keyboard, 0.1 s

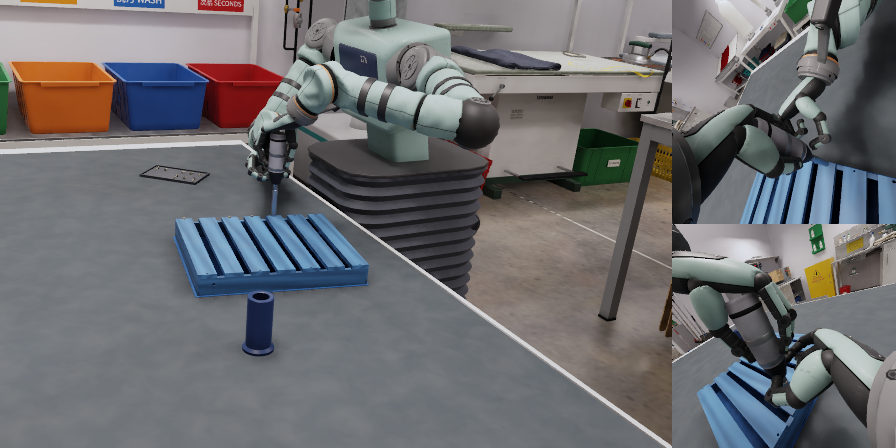R -86 448 1450, 56 40 -73, -79 0 -61, 14, tips 14 21 90, 14 58 92, 5 38 53. L -86 411 1448, -1 100 1, 93 1 -38, 26, tips 12 -18 104, 20 -56 105, 5 -57 106. Base. Camera 567, 3 35 94, 100 -9 0

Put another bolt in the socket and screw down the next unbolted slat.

R> a8 r3 w10 q1 j1 z10 thumb -2 -4 0 index -1 5 0 middle 0 -1 4 L> d2 f1 s2 i1 j1 x15
